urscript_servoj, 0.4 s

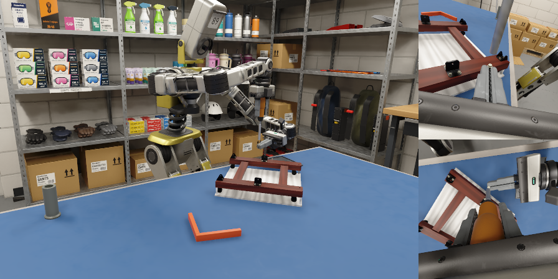R joints 94 3 -79 87 -86 101 -80, 390 64 256, 0 0 -100, 26 97 0, 35. L joints 28 36 -38 84 122 -79 91, 390 77 101, -26 -94 -21, -97 26 0, 2. Torso joints 386. Base. Camera 1036 -1170 507, -58 77 -26, 80 61 1
servoj([1.6465, 0.0450, -1.3796, 1.5167, -1.5000, 1.7700, -1.3942]) # right
rq_move(175) # right
servoj([0.4856, 0.6310, -0.6706, 1.4738, 2.1301, -1.3739, 1.5844]) # left
rq_move(251) # left
set_torso([0.386])
set_base([0.000, 0.000, 0.0000])

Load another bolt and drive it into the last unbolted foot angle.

servoj([1.6403, 0.0464, -1.3838, 1.5235, -1.5056, 1.7634, -1.3902]) # right
rq_move(254) # right
rq_move(255) # left
